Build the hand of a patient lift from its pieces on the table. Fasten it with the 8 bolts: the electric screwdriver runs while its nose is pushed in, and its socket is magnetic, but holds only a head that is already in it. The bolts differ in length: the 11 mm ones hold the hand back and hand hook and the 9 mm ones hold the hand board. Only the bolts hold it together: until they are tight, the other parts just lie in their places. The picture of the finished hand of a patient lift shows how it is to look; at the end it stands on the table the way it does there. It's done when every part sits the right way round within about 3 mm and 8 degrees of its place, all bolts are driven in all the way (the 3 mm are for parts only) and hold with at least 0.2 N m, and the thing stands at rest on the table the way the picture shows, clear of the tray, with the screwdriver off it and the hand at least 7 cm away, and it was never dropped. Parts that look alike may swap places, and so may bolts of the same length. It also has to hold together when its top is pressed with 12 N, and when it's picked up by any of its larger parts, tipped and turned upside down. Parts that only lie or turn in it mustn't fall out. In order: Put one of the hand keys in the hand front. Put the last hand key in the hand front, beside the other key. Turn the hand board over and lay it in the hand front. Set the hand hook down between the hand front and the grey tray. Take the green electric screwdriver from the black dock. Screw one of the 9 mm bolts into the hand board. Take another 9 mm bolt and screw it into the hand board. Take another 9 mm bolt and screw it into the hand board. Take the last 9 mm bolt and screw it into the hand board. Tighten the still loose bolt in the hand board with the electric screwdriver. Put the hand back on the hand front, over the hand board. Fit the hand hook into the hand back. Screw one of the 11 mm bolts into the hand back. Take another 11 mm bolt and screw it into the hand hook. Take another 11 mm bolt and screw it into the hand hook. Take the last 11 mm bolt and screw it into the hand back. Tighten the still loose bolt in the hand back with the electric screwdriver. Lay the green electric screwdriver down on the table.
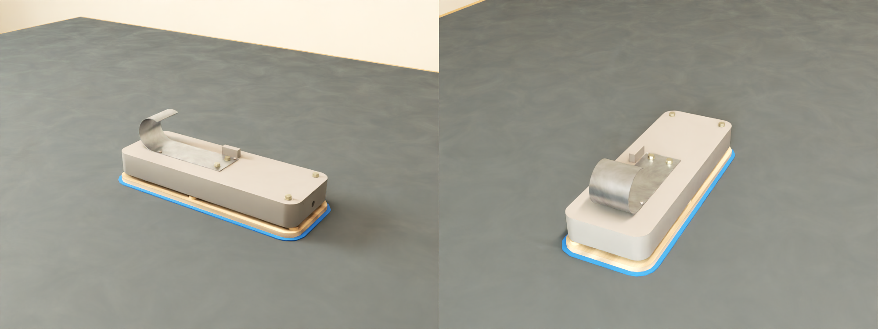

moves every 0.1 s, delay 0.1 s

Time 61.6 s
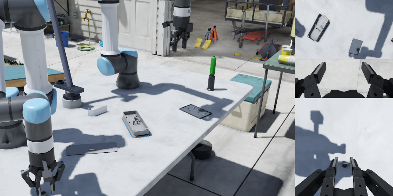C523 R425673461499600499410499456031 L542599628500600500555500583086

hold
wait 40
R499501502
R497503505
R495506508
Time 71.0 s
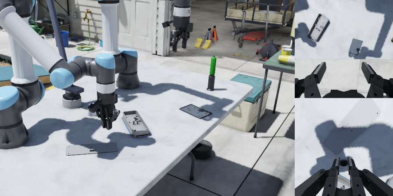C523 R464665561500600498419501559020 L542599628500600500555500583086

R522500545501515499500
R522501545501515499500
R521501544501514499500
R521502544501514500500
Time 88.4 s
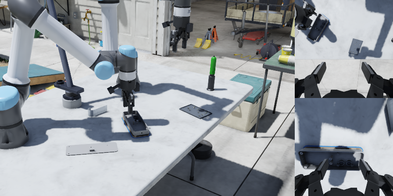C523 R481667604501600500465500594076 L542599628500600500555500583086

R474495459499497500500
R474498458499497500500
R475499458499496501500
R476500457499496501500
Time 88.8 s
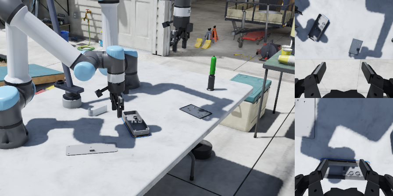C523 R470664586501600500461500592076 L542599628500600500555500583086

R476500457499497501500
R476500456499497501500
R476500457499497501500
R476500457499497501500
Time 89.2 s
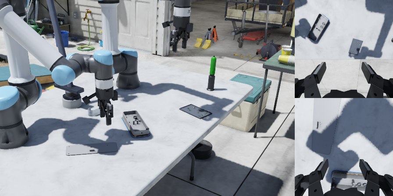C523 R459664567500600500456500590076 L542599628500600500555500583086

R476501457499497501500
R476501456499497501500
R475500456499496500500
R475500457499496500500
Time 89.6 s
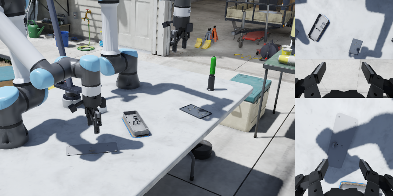C523 R449665548500600500452500587077 L542599628500600500555500583086

R474500458499497501500
R471500461499497501500
R468499464499497501500
R466500466499497501500
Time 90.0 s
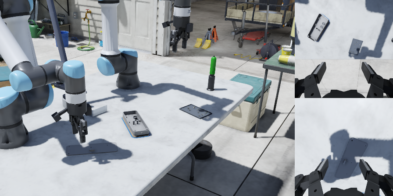C523 R437665530501600500447500585076 L542599628500600500555500583086

R464500468499497501500
R463500469499496501500
R461500469499496501500
R461499470499497501500
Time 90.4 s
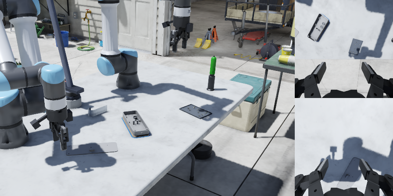C523 R419665514500600500442500581076 L542599628500600500555500583086

R461498470499497501500
R460499470500497501500
R460500470500497501500
R461500470499497502500
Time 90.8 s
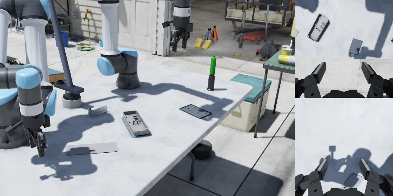C523 R404664503501600500438500579076 L542599628500600500555500583086

R461500469499497502500
R461500469500496501500
R461500469500496501500
R461500469499497501500
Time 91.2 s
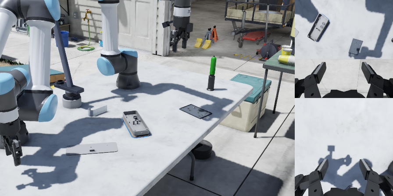C523 R387664490500600500434500575076 L542599628500600500555500583086

R460499470499497501500
R460500470500497501500
R461502468500497501500
R463506467499497501500
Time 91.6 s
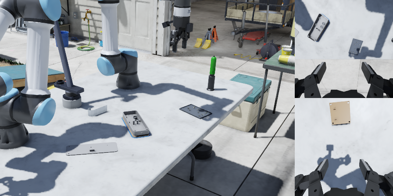C523 R370664477500600500431500572076 L542599628500600500555500583086

R466508467499496501500
R470510469
R475511473499498500500
R483509480499498500500
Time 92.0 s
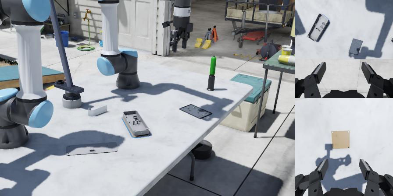C523 R355668463499600500427499569076 L542599628500600500555500583086

R489507486
R494503493499499501500
R498501498
hold
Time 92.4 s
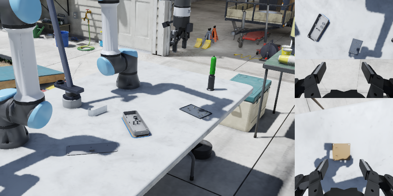C523 R350671457499600500426500567076 L542599628500600500555500583086

hold
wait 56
R500501500
R501504500
R503508501
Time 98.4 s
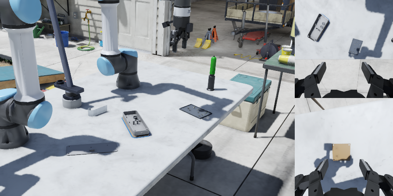C523 R350671457499600500426500567076 L542599628500600500555500583086

R505513501
R507518501
R506520501500500499500
R505520501
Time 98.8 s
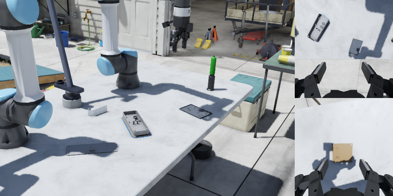C523 R352676457499600500426499567076 L542599628500600500555500583086

R503515500
R502510500
R501507501
R500504500
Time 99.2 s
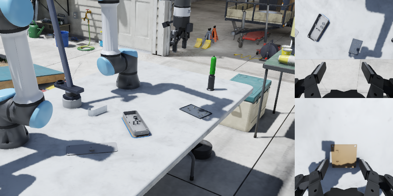C523 R354683457500600500426500567077 L542599628500600500555500583086

R500502500
R500501500
hold
hold
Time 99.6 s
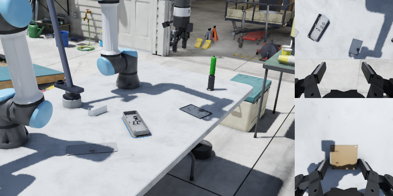C523 R354684457500600500426500567077 L542599628500600500555500583086

R500500500500500500477
hold
hold
hold
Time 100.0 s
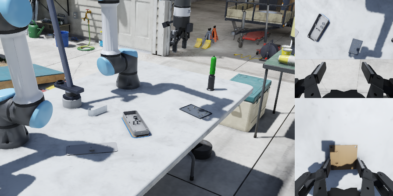C523 R354684457500600500426500567061 L542599628500600500555500583086

hold
hold
R500501500500500500490
hold
hold
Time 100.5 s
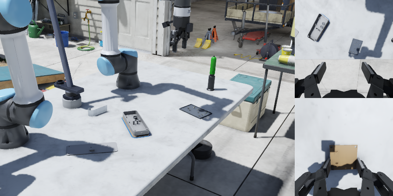C523 R354684457500600500426500567061 L542599628500600500555500583086

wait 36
R500500500 L499500499500500500460
R501495501501499500500 L495500496498499502460
R503489503502499499500 L489499492496497504460
R507482506503498497500 L481498487494495506474
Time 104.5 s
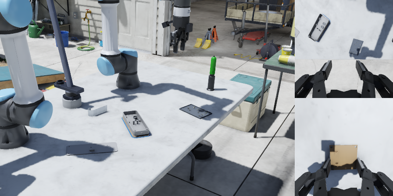C523 R354683457500600501425500566061 L541599627499600499555501584047

R512479510506496495500 L474499482492493508500
R518476516509494492500 L468501477490492510500
R523476520511492490500 L464503474488491511500
R526478522513492489500 L463507474487490512500
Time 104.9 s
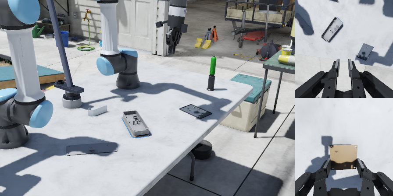C523 R359675462507599509421500562061 L530599620488599487546517587022

R529482523515492488500 L463510474487490512500
R532484523515492488500 L463511473487491512500
R534486522515493489500 L464512474487491512500
R535487521516493489500 L464512474487490512500
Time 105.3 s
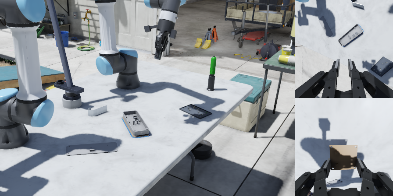C523 R371667472520594529415502552061 L514603608476591468528539588022

R536488521517493489500 L464512474487490513500
R536488521517494490500 L464512474487490513500
R537488522517495490500 L464513474487490512500
R538488522518495490500 L464514475486490512500
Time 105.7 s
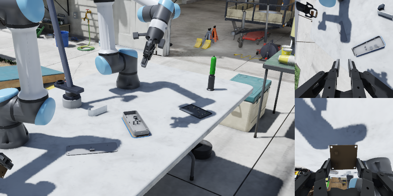C523 R387661481528581552410503543061 L499608596467579448507557582022

R538488522518495491500 L466516476486490512500
R539488523518495492500 L466518476486490512500
R539488523518496493500 L468520476487491512500
R538488524519497494500 L469523475488492511500
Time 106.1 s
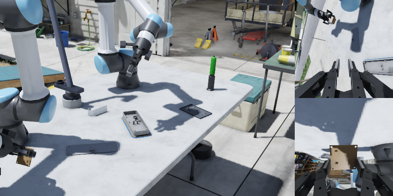C523 R403656492531561573407504536061 L484614585465562430484570569022

R537487527520498495500 L472523474490493509500
R535487531520498496500 L477521475492495507500
R532486534520498497500 L482517477494497505500
R530486536520499499500 L489512482496498503500
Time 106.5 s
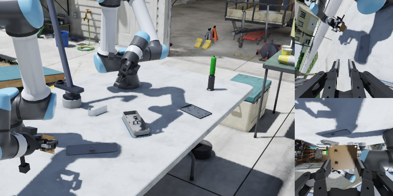C523 R419651504530537588405500532061 L472624574466547419469576557022

R529486538520499500500 L495508488
R528487539519499501500 L498504495
R529487539519499502500
R529487538519500504500
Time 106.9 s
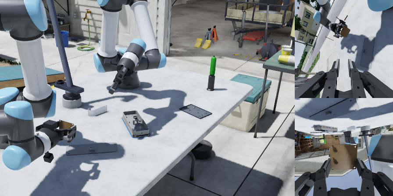C523 R432644521527511596404491528061 L469627568466544417466577554022

R529487538518500505500
R529488537517500506500
R530489537517500508500
R532492536517500509500
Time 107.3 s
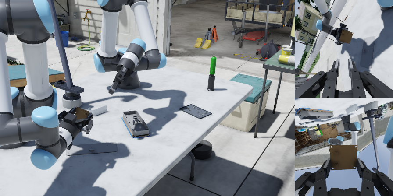C523 R445639538525488596405477522061 L469627568466544417466577554022

R532496533515500510500
R530500528513500509500
R526502522510500508500
R519502515507501506500
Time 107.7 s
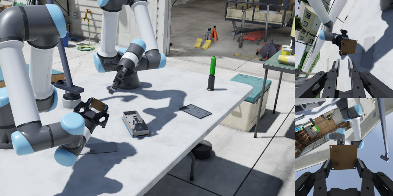C523 R458636552527471592409460514061 L469627568466544417466577554022

R511502510505501504500
R505502504
hold
R500500500
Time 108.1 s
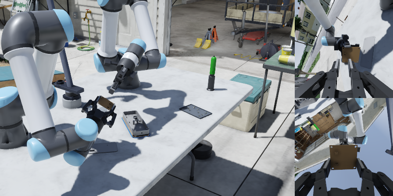C523 R464637557529466589412454511061 L469627568466544417466577554022

hold
hold
R501500500
hold
R500500500
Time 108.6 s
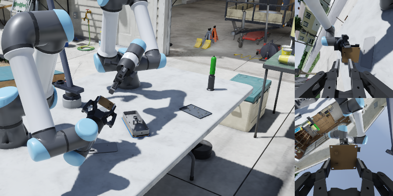C523 R464637557529466589412454511061 L469627568466543417466577554022

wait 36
L500500499
L499501497500501500500
L497503495
L495505492500502501500
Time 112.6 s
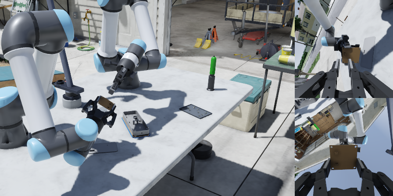C523 R464637557529466589412454511061 L468628567465544417466577554022

L494506490499503501500
L494507488
L494506488500502501500
L495506491
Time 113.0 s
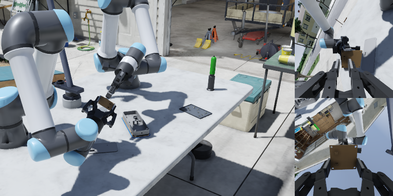C523 R464637557529466589412454511061 L466630563462543418467577555022

L497504494
L498502496499500500500
L498501496
L499501497
